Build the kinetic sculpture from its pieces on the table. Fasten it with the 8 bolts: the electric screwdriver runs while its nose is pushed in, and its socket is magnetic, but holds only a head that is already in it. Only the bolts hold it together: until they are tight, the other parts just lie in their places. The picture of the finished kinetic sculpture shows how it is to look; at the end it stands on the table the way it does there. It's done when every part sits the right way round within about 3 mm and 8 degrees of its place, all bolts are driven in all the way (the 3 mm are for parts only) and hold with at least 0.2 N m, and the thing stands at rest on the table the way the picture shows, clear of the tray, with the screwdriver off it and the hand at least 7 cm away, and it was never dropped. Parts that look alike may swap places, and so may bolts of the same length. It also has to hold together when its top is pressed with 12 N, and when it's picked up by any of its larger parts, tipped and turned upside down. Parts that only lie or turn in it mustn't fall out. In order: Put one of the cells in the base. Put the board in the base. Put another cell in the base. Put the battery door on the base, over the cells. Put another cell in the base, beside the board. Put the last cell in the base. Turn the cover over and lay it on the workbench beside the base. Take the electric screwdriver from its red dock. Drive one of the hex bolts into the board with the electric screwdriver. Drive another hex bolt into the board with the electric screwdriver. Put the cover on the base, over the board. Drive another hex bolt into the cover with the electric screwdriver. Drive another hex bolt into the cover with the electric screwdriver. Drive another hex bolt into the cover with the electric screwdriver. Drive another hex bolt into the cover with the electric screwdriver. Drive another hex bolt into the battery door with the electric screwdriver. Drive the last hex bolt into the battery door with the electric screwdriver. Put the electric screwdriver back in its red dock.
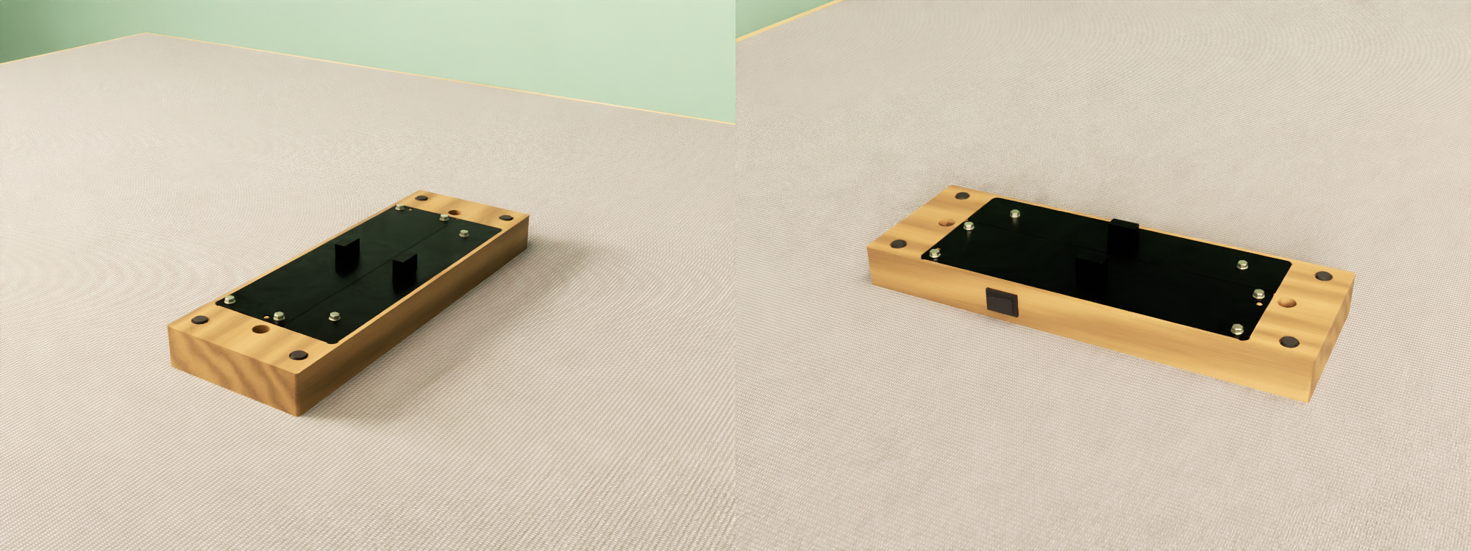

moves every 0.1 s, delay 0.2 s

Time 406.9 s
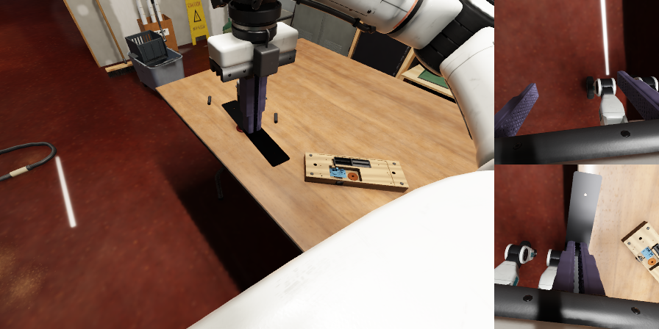C550 R504578333500600500587500549007e574533330 L396577255501600501581499559128e374530184 E470550

R515500500500503500500 L506500514500504500500 B500500525
R516500500500504500500 L506500515500504500500 B500500516
R517500500499504500500 L507499515500504500500 B500500507
R517500500499504500500 L507500515500504500500 B504500501
R514500500500503500500 L506500512501503501500 B513500500
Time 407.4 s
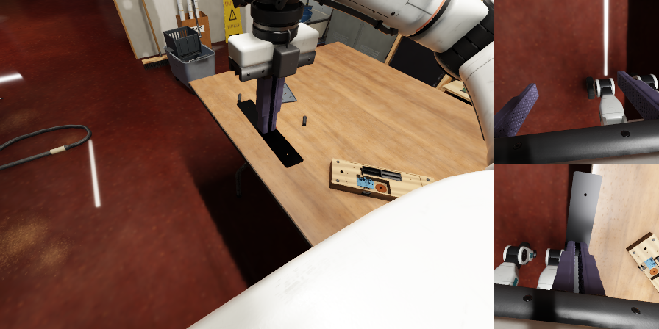C550 R512578333500600500590500543007e583534326 L399577262501600500585499553128e373529195 E470550

R508500500500502500500 L503500509 B523500500
L500501505 B533500500
R501501501 L500501503 B542500500
B550500500
B556500500
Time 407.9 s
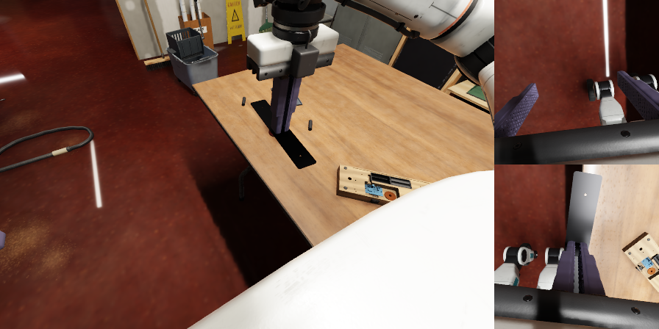C550 R517577333499600500592501539007e586534327 L401577267500600501587500550128e372529201 E470550

R499500501 B561500500
B564500500
B567500500
B568500500
B568500500
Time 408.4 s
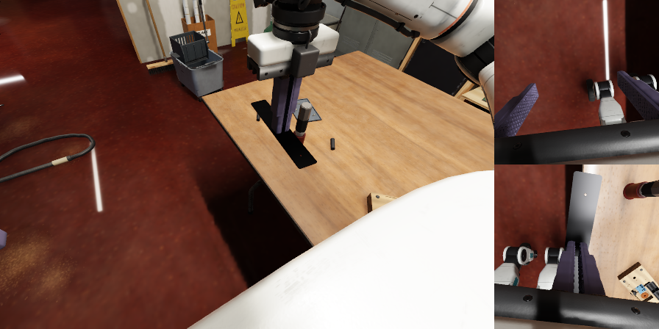C550 R517578333499600500592501539007e586534327 L401577267500600501587500550128e371529202 E470550

B566500501
B562500501
L500500499500501500500 B557500500
B551500499
B544500500
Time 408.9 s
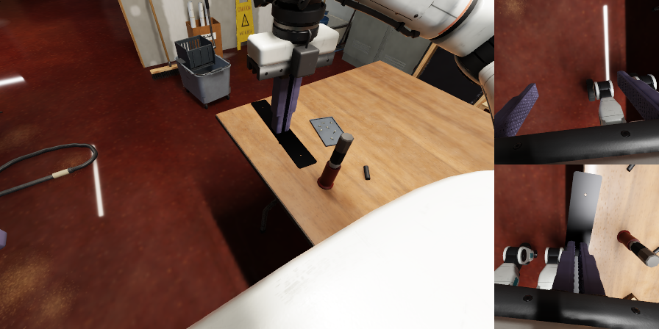C550 R517578333500600499592501539007e586534326 L401577267500600501587500550128e372528201 E470550

B536500500
B527500500
B517500500
hold
B501500497
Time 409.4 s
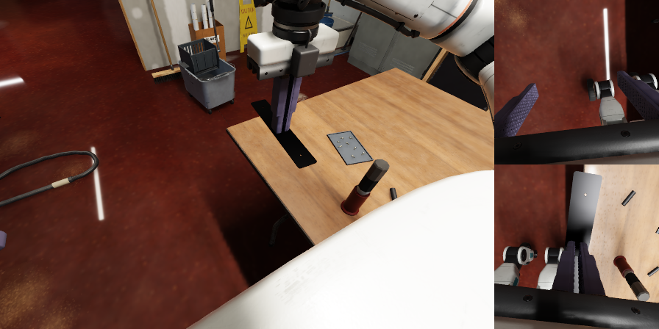C550 R517578333500600499592501539007e587534324 L401578266500600500587500549128e373528199 E470550

R504499498501501500500 L502499502 B499500492
R507500499500502500500 L503500507500501500500 B500500486
R509500500500502500500 L504500509500502500500 B501500480
R511500499500503500500 L505500509500503500500 B501500473
R512500499500503500500 L505500510500503500500 B500500467
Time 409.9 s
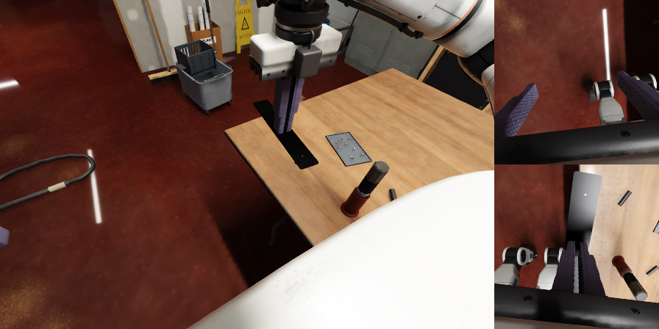C550 R519578333500600500593500538007e591534322 L402577268500600501588499548128e373528203 E470550

R512500499499503500500 L506500510500503500500 B500500462
R511500499 L506500510500503500500 B500500457
R510500499500502500500 L505500510500502500500 B500500451
R510500498500503500500 L505500509500502500500 B500500446
R510499498500503500500 L505500508500502500500 B500500441
